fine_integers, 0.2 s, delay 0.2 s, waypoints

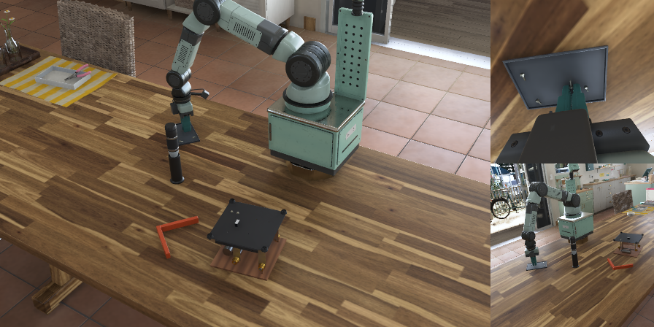R 51 -524 15, -3 2 -100, -58 -82 0, 6. Camera 1577 808 1263, -67 -47 -58, -55 83 -4
5121,-52385,1542,-29858,9476,473,619

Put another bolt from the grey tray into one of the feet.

5664,-52500,3366,-29874,9434,507,0
